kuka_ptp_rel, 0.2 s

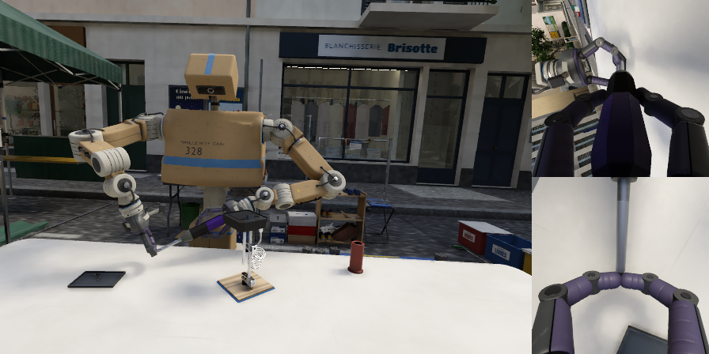R joints 77 19 -91 76 -71 8 120, 382 -97 43, -18 34 -92, 90 44 -2, 0, tips 0 -7 129, 0 7 129. L joints 27 47 -75 125 -2 -20 33, 320 31 108, 43 -82 -37, -7 38 -92, 27, tips 0 23 145, 0 -20 145. Torso joints 482. Base. Camera 1155 258 409, -99 -3 -14, -4 100 4

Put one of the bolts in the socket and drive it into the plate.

L: PTP_REL {A1 0.44, A2 0.31, A3 -1.09, A4 -0.30, A5 1.08, A6 1.12, A7 -18.40}
L: GRIP(12.3)
